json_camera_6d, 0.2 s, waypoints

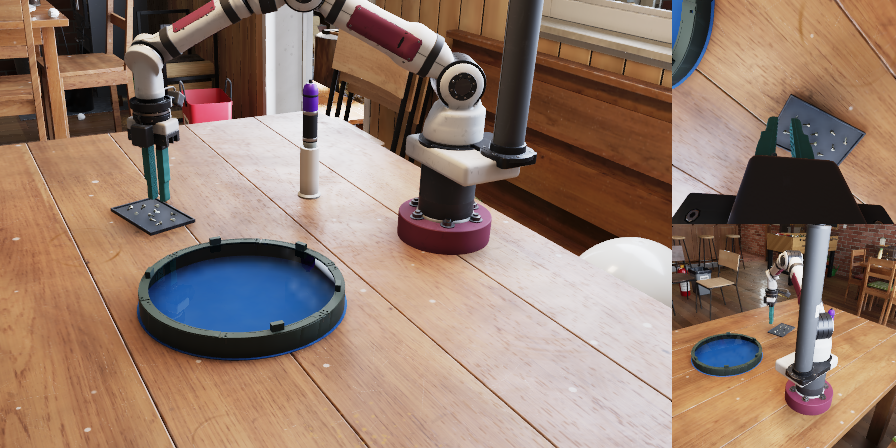R -316 -55 1342, -2 91 42, -91 -18 37, 14. Camera 585, 3 -91 -41
{"arm": {"position": [-0.316, -0.055, 1.342], "rotation": [-0.411, 0.374, -0.831, -0.911, -0.185, 0.368], "gripper": 0.014}}

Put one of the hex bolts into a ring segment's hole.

{"arm": {"position": [-0.347, -0.065, 1.366], "rotation": [-0.585, 0.326, -0.743, -0.811, -0.264, 0.522], "gripper": 0.014}}
